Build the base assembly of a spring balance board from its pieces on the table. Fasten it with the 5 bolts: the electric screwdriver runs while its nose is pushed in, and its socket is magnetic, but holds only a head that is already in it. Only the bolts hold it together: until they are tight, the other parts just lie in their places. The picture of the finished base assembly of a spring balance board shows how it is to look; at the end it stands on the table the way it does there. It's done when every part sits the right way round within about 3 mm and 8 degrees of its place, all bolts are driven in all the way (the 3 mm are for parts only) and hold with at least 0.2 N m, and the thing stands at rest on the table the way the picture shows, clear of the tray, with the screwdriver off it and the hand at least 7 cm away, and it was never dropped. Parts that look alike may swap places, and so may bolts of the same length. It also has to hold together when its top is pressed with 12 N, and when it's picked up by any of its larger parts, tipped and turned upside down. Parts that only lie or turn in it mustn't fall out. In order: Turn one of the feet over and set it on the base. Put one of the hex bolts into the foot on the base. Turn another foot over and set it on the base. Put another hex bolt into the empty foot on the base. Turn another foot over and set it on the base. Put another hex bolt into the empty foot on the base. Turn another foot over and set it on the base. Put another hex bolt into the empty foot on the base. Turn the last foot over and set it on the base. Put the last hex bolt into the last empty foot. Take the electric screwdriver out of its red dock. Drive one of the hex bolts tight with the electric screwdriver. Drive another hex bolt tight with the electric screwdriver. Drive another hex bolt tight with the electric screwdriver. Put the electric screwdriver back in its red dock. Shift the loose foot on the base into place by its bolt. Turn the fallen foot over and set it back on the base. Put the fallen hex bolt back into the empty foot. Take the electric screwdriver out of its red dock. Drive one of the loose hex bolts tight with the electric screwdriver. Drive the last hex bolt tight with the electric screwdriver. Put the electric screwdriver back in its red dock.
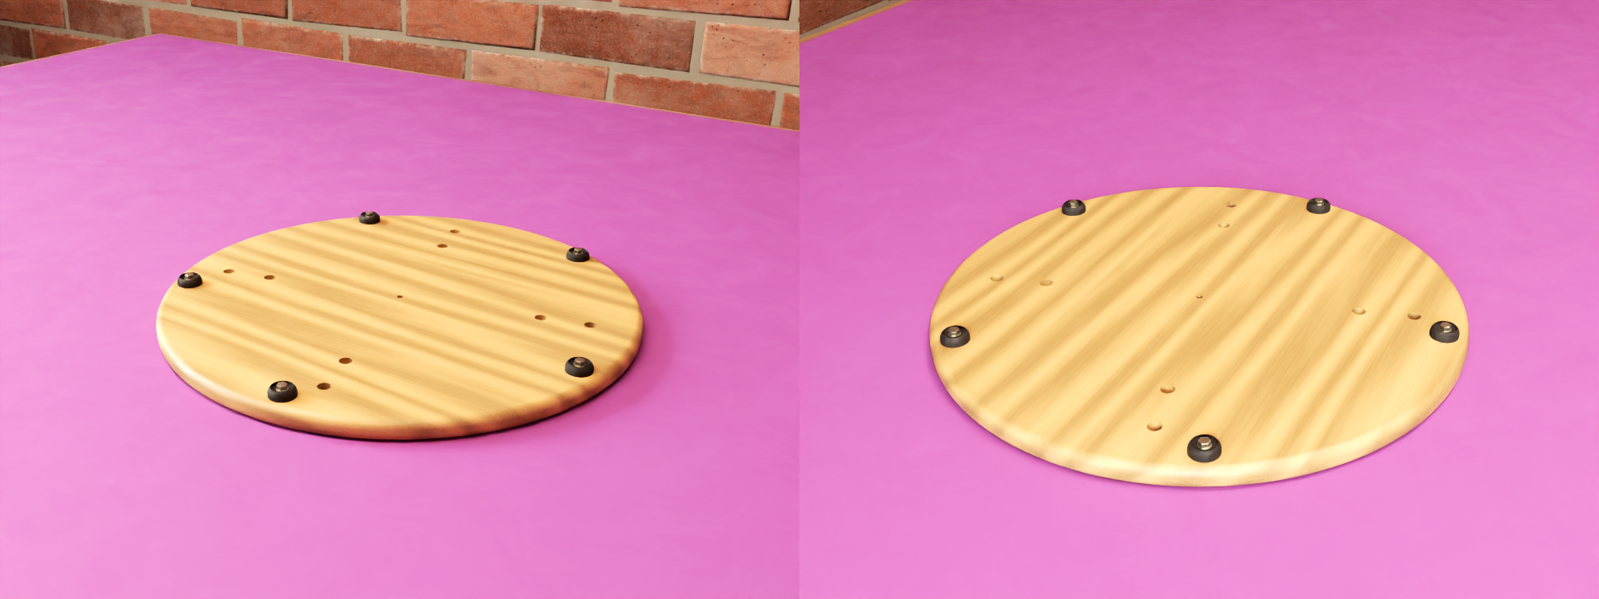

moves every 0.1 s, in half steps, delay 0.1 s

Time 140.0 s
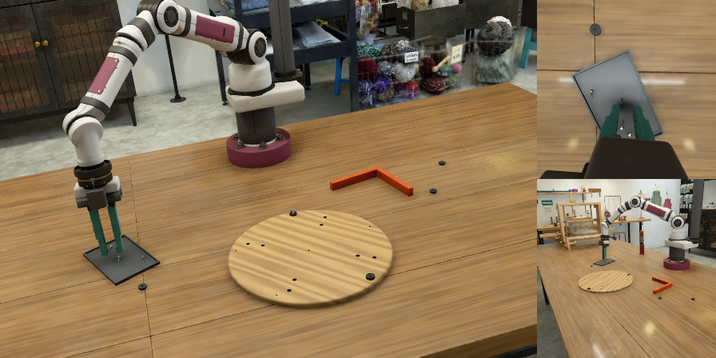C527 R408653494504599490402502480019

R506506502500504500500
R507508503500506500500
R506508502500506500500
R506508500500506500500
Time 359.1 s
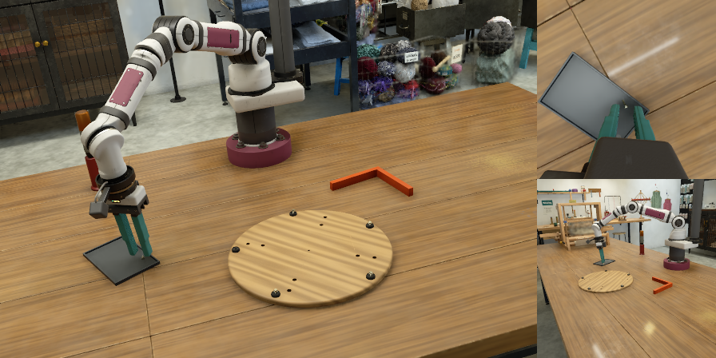C527 R421653490503600509596500472020

hold
hold
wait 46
R500502500500500500492
R498506499
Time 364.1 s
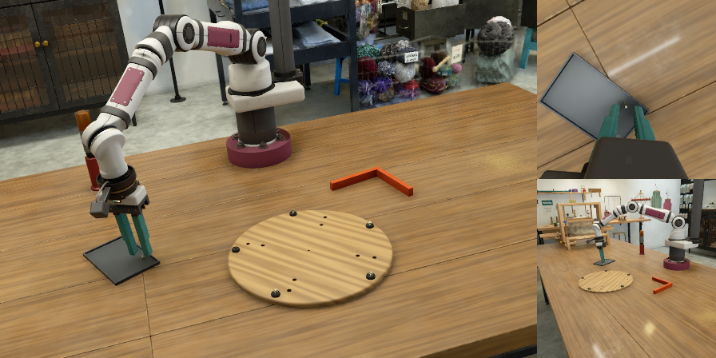C527 R421653490502600509596501472020

R499510497
R498512499
R498510499
R498508499
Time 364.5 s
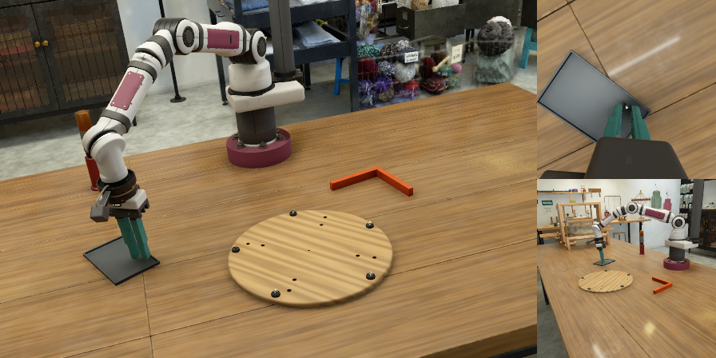C527 R421655490502600509596501472012

R498506499
R498506499
R500504500
R501504498
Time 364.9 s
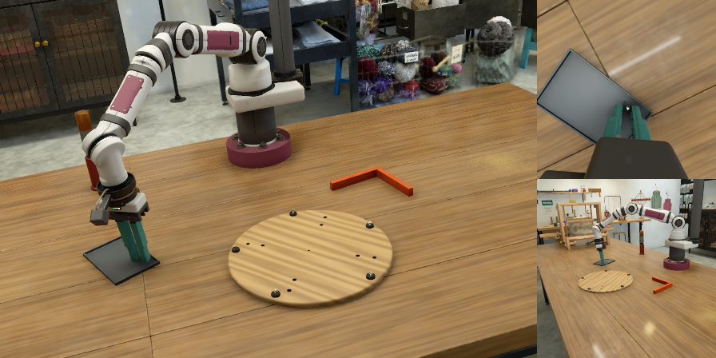C527 R421657490502600509596501472012

R501504498
R500506500
R500508500
R500500500
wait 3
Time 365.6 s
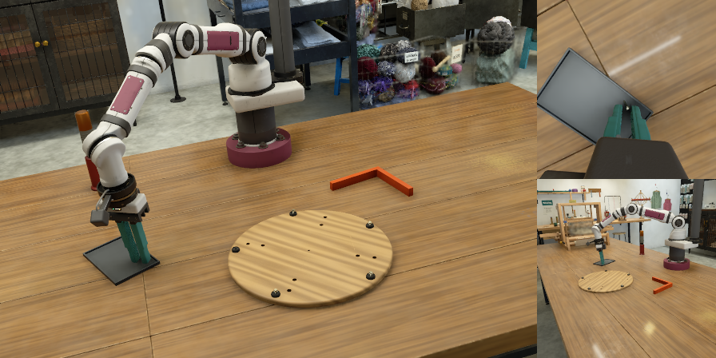C527 R421657489502600509596501471012

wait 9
R500500500500500500488
hold
hold
hold
hold
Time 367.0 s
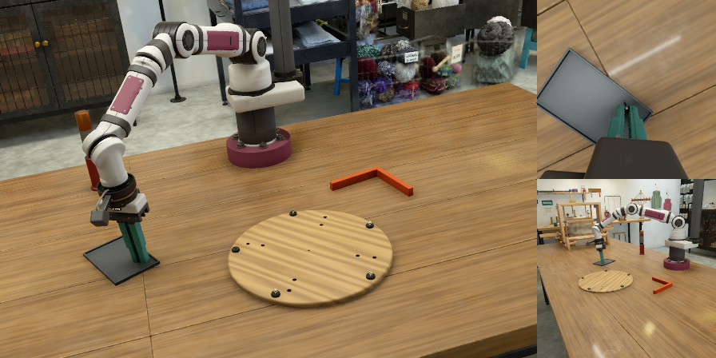C527 R421657489502600509596501472006

hold
R496498499
R493498495
R492500493
R492502493
R493502495500500500514
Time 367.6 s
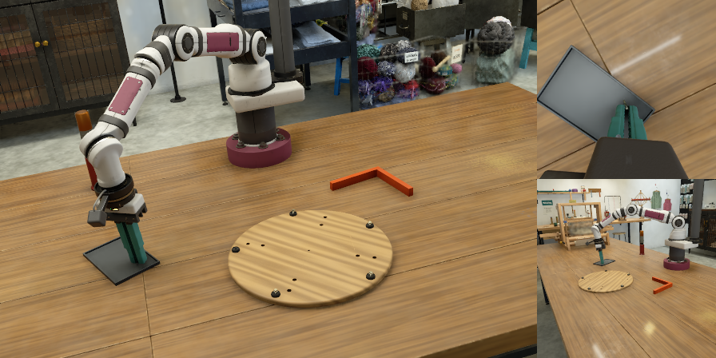C527 R420657489502600509596501471005

R497502497500500500508
hold
hold
hold
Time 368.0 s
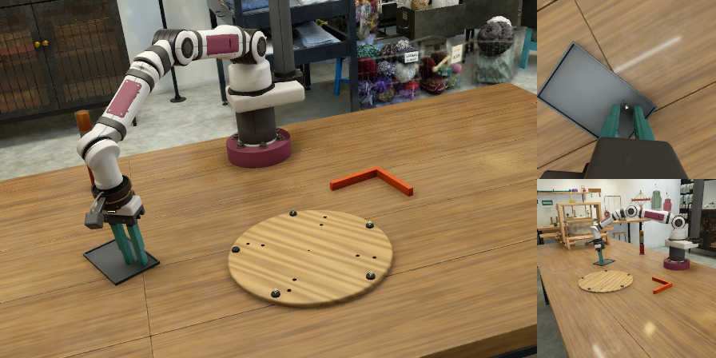C527 R419657488502600509596501472017

R500494500
R500486500500500500506
R502482501500488500500
R502486501500472500500
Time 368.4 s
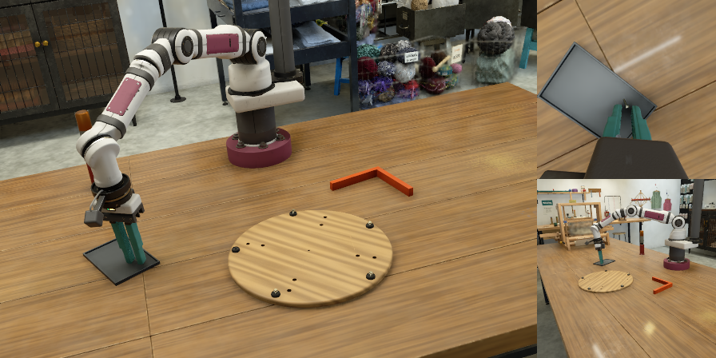C527 R419656488502600509596501472013

R500490500500462500500
R500494500500462500500
R503498499500468500500
R503500499500478500500
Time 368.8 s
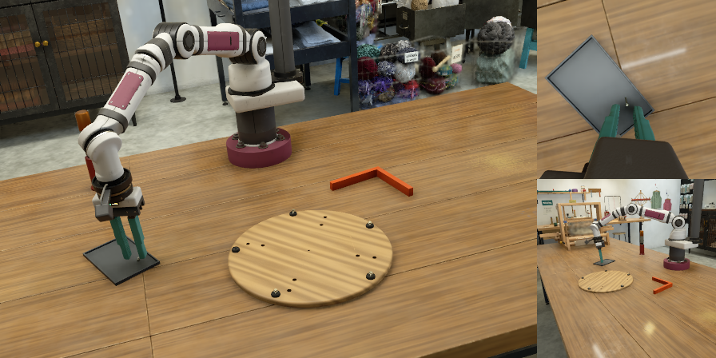C527 R419653488500600509600501495019

R500500500500488500500
hold
hold
hold
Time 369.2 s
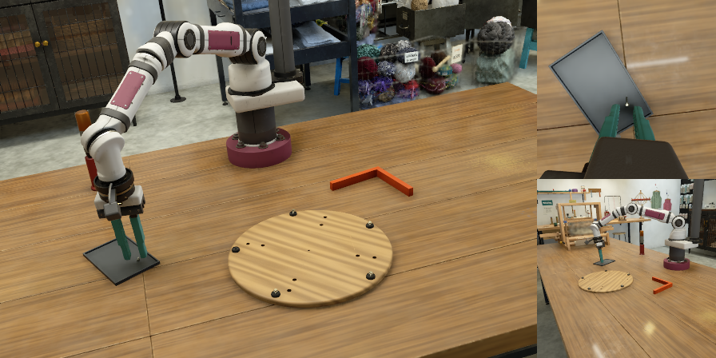C527 R419653488499600508600501506019

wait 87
R500502500500498500493
R500506500500492500500
R502510501500490500500
R502512501500490500500
R499510502500490500500
